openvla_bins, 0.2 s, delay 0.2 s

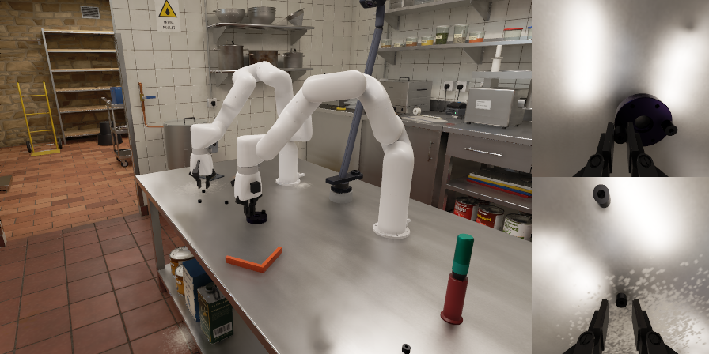R -299 30 1662, 2 95 31, -99 -1 12, 30. L -63 122 1335, 2 95 31, 78 -21 59, 16. Camera 584, -2 -95 -31

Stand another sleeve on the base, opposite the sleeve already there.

128 128 128 128 128 128 86 128 128 128 128 128 128 0
